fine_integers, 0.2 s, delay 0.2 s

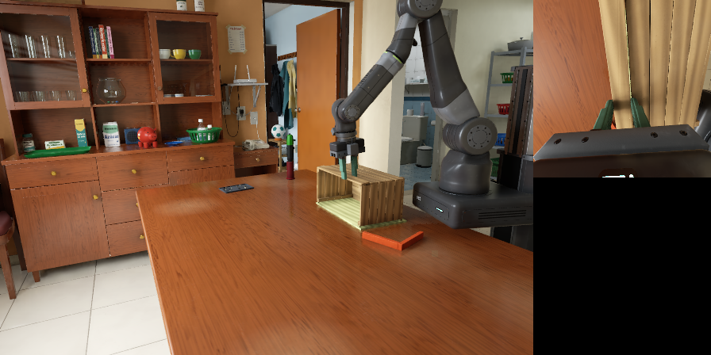R 413 -103 928, -10 -2 -99, -96 -24 11, 31. Base. Camera 795 1053 1210, -8 -97 -23, -100 9 -3
41291,-10328,92812,24121,-18826,-1054,3052,0,0,0

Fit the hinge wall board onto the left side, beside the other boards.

41373,-10342,92781,24121,-18838,-1092,4552,-9,-13,0
